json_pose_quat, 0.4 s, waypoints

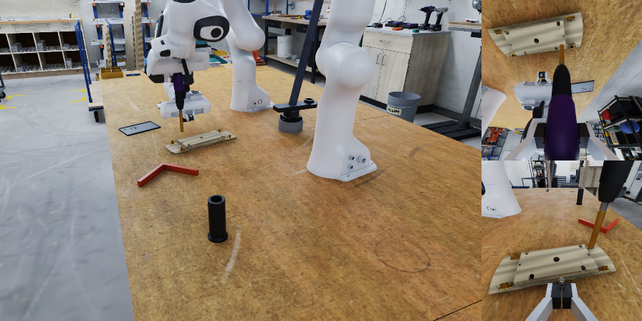R 399 -85 77, -5 95 -30, 100 5 0, 2. L 455 12 255, 5 -46 -89, 100 8 1, 34. Camera 693 1173 509, -33 -84 -44, -93 37 0
{"right": {"position": [0.399, -0.085, 0.077], "rotation": [0.427, -0.556, -0.585, -0.408], "gripper": 0.002}, "left": {"position": [0.455, 0.012, 0.255], "rotation": [0.177, 0.658, 0.714, -0.158], "gripper": 0.034}}

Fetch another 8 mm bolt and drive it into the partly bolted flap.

{"right": {"position": [0.399, -0.091, 0.079], "rotation": [0.435, -0.554, -0.575, -0.417], "gripper": 0.000}, "left": {"position": [0.422, -0.045, 0.289], "rotation": [0.178, 0.657, 0.714, -0.162], "gripper": 0.000}}
